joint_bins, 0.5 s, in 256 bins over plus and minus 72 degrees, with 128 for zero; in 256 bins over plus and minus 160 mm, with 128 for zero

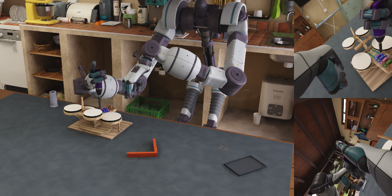R joints 58 15 8 74 121 -80 19, 784 -220 1043, -37 85 38, 93 33 16, 0, tips 89 115 98, 31 47 96, 7 38 76. L joints 87 15 -56 96 30 -90 48, 804 -87 934, 0 0 -100, -99 17 0, 0, tips 24 -44 134, 27 -72 135, 9 -54 93. Torso joints 419. Base. Camera 2140 709 1547, -82 -44 -37, -47 88 0

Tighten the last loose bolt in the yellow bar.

127 128 128 126 128 127 126 0 128 128 128 128 128 128 128 128 128 128 128 128 128 128 128 128 0 128 128 128 128 128 128 128 128 128 128 128 128 128
